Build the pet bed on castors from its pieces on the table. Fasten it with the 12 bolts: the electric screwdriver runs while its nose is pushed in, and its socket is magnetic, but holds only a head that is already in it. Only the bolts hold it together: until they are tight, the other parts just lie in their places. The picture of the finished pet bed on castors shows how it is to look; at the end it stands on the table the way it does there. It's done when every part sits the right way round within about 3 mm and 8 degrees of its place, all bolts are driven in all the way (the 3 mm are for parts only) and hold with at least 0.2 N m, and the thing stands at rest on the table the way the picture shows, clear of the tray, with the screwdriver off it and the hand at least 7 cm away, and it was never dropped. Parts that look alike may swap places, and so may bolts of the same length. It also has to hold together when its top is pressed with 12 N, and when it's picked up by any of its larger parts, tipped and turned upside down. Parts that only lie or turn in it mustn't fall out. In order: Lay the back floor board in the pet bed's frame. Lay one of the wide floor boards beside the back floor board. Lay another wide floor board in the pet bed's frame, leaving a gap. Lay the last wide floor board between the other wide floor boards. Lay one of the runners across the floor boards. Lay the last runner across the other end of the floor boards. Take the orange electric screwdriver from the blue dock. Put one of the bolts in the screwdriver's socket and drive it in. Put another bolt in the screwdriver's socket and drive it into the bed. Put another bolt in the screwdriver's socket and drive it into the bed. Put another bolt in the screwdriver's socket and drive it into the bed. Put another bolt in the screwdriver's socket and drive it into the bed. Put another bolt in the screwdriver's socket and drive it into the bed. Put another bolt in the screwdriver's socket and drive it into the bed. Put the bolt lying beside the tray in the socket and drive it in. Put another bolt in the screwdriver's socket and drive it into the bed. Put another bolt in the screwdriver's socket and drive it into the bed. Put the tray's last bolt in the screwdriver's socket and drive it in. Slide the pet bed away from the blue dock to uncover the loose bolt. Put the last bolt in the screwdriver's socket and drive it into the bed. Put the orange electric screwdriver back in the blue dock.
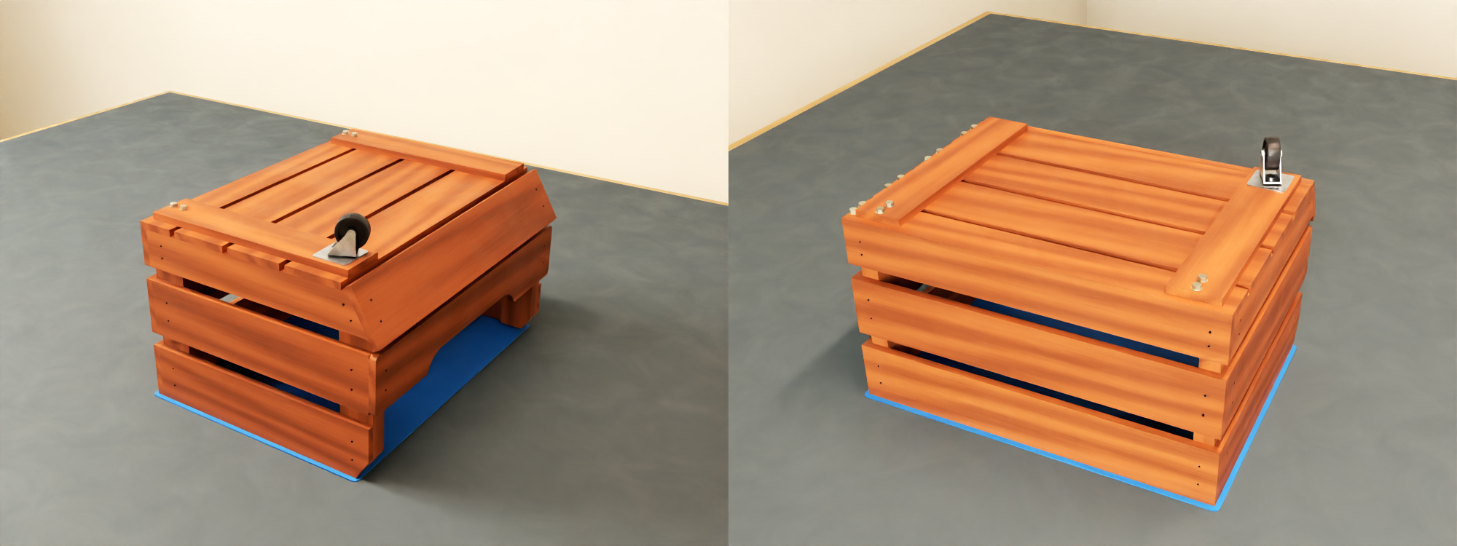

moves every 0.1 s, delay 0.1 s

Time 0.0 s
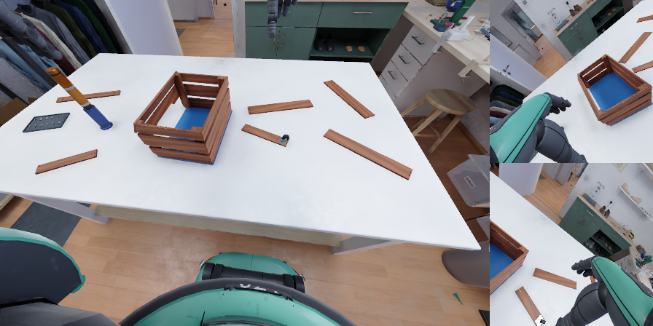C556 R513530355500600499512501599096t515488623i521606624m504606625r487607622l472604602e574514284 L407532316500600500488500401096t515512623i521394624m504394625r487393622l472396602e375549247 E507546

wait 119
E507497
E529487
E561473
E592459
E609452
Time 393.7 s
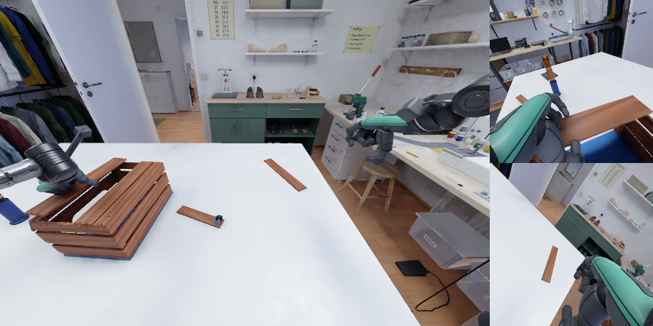C533 R576557342495599516475483595031t516515608i515579609m506544574r490540566l479539560e623546243 L372586345494587549599511493028t517482607i517424608m507455562r490457556l478459551e374542239 E500523

L501509498504500501500
L500508499503499501500
L500506500502499500500e500498500
L500504500
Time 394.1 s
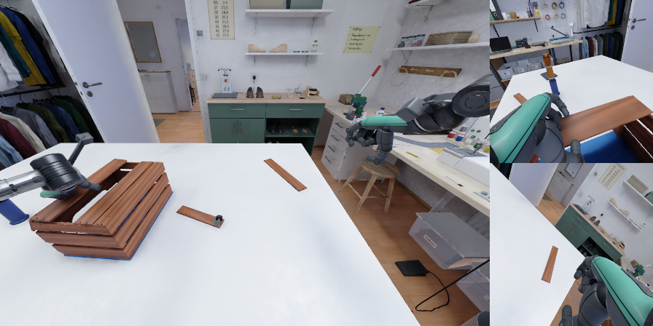C533 R576557342495599516475483595031t516515608i515579609m506544574r490540566l479539560e623546243 L372590345493585552599512495028t517482607i517424608m507455562r490457556l478459551e373542239 E500523

L500501500501500500500
hold
hold
hold
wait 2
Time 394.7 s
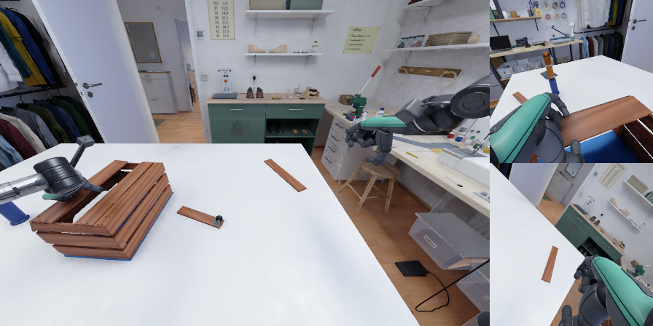C533 R576557342495599516475483595031t516515608i515579609m506544574r490540566l479539560e623546243 L372590346493584553599512495028t517482607i517424608m507455562r490457556l478459551e373542239 E500523

hold
hold
hold
hold
L500500500
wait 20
L500499500
L500498500
L500497500
L499498499500501500500
hold
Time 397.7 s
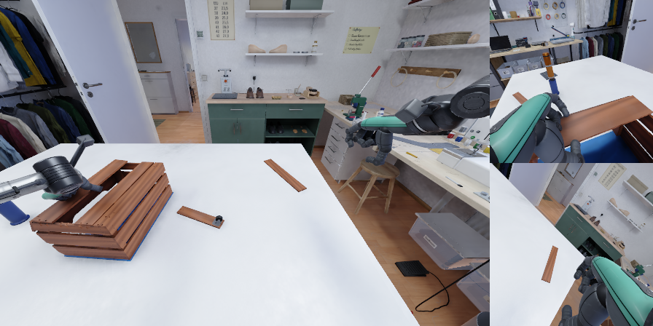C533 R576557342495599516475483595031t516515608i515579609m506544574r490540566l479539560e623546243 L372590346493585553599512494028t516482607i517424608m507455562r490457556l478459551e373542238 E500523

L499500499500501500500
L500501500
L500502500
hold
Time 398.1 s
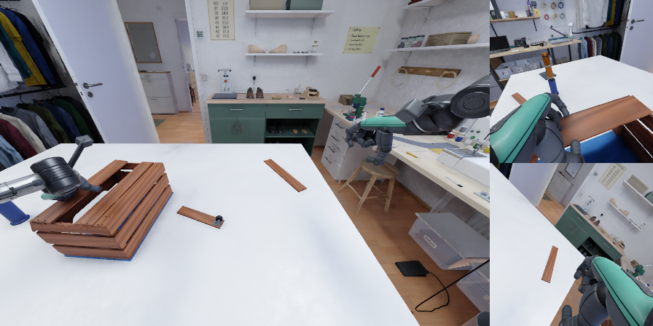C533 R576557342495599516475483595031t516515608i515579609m506544574r490540566l479539560e623546243 L372590346494585553599512493028t517482607i517424608m507455562r490457556l478459551e373542238 E500523

hold
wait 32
Lt500496499i500504499
Lt500499500i500501500
Lt500501500i500499500
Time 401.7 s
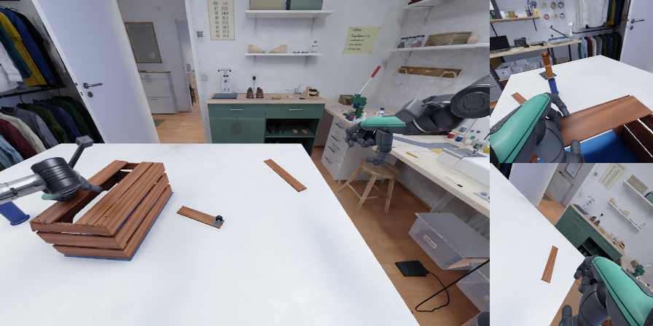C533 R576557342495599516475483595031t516515608i515579609m506544574r490540566l479539560e623546243 L372591346494585553599512493028t517482607i516424608m507455562r490457556l478459551e373542238 E500523

Lt500502501i500498500
hold
Lm500501503r500501503l500501502
Lt500501500m500502507r500501504l500501503
Li500500499m500501508r500503507l500502505
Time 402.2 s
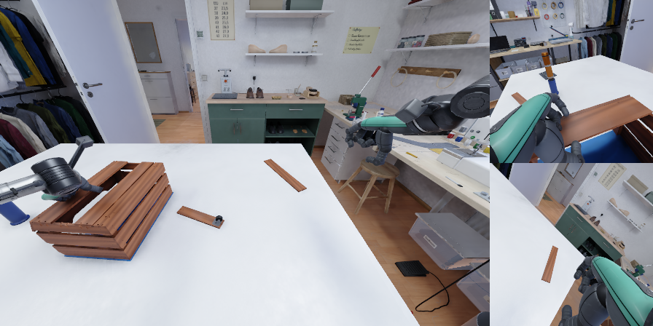C533 R576557342495599516475483595031t516515608i515579609m506544574r490540566l479539560e623546243 L372591346494585553599512493030t517484608i516422608m507456564r490458557l478459552e373542238 E500523

Lt499500499m500501507r500502506l501502505
L500498500m500500505r500501505l500501505
L500496500498500500500r500500503l500500503
L500492500496499500500
